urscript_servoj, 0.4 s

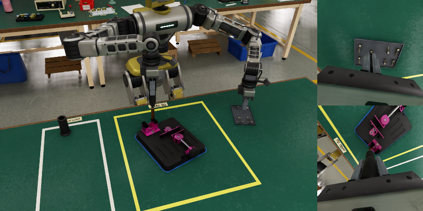R joints 100 55 -88 117 -80 96 -5, 382 -210 226, 0 0 -100, 92 -38 0, 34. L joints 61 50 -73 96 70 -83 -82, 460 251 35, 4 -1 -100, 81 -59 4, 4. Torso joints 375. Base. Camera 1231 -603 841, -72 36 -60, 45 89 0
servoj([1.7390, 0.9634, -1.5375, 2.0487, -1.4040, 1.6804, -0.0837]) # right
rq_move(176) # right
servoj([1.0566, 0.8740, -1.2826, 1.6720, 1.2205, -1.4514, -1.4318]) # left
rq_move(247) # left
set_torso([0.375])
set_base([0.000, 0.000, 0.0000])

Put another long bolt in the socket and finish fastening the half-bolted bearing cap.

servoj([1.8039, 0.9478, -1.4839, 2.0151, -1.3245, 1.7593, -0.0824]) # right
rq_move(199) # right
servoj([1.0014, 0.9594, -1.2710, 1.9159, 1.0678, -1.2283, -1.5382]) # left
rq_move(254) # left
set_base([0.000, 0.000, 0.0001])
